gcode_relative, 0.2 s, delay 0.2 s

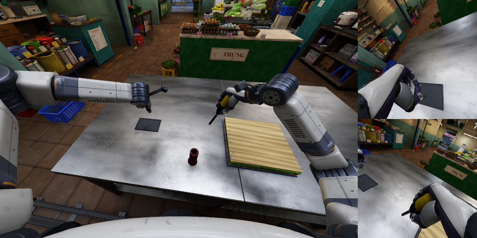R 525 -190 230, 5 32 -95, 99 11 9, 27, tips 15 24 124, 23 65 125, 5 66 125, -10 43 56, -22 42 51. L 599 162 146, 8 -6 -100, -90 -44 -4, 0, tips 18 -40 106, 19 -53 108, 7 -44 65, -10 -42 57, -21 -41 52. Base. Head 0 48. Camera 129 0 596, 67 0 -74, 0 -100 0

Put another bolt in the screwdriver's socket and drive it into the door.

T1 G91 G1 X2.8 Y15.9 Z7.4 A2.6 B-0.4 C-1.3 S11.7
T2 G91 G1 X-1.2 Y-4.2 Z17.8 A-1.1 B-0.5 C-5.9 S0.4
